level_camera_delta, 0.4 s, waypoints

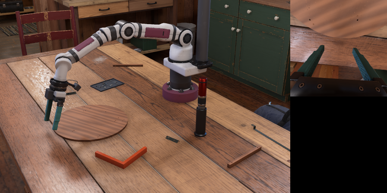R -381 696 1298, -27 95 -18, 54 -1 -84, 80. Camera 1509, -1 41 91, 100 2 0

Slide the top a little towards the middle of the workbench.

R494507503499500502500
